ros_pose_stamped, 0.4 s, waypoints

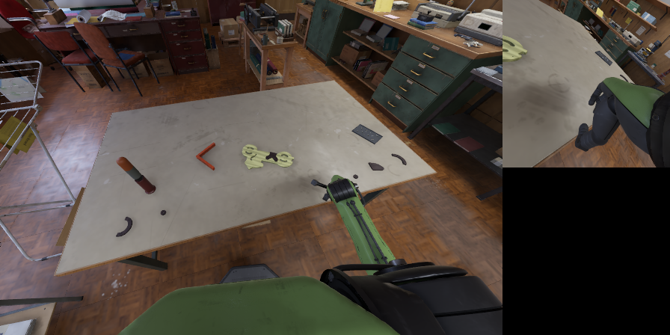R 442 -376 811, 4 -3 -100, 73 -68 5, 27, tips 16 18 107, 16 76 107, 6 44 74, -10 40 66. Base. Head -5 54. Camera 124 -6 1470, 59 -5 -81, -9 -100 0
pose: {position: {x: 0.4424, y: -0.3757, z: 0.8110}, orientation: {x: 0.916, y: 0.400, z: 0.012, w: 0.021}}
gripper: {position: 0.0271}
thumb: {thumb_x: 0.0161, thumb_y: 0.0176, thumb_z: 0.1067}
index: {index_x: 0.0163, index_y: 0.0758, index_z: 0.1074}
middle: {middle_x: 0.0065, middle_y: 0.0437, middle_z: 0.0741}
ring: {ring_x: -0.0101, ring_y: 0.0400, ring_z: 0.0657}
base: {forward: 0.0000, left: 0.0000, turn_left: 0.000}
head: {pan: -0.086, tilt: 0.941}

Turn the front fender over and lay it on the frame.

pose: {position: {x: 0.4415, y: -0.3759, z: 0.8118}, orientation: {x: 0.916, y: 0.400, z: 0.013, w: 0.022}}
gripper: {position: 0.0272}
thumb: {thumb_x: 0.0161, thumb_y: 0.0176, thumb_z: 0.1066}
index: {index_x: 0.0162, index_y: 0.0760, index_z: 0.1074}
middle: {middle_x: 0.0065, middle_y: 0.0437, middle_z: 0.0742}
ring: {ring_x: -0.0101, ring_y: 0.0401, ring_z: 0.0652}
base: {forward: -0.1040, left: 0.0000, turn_left: 0.000}
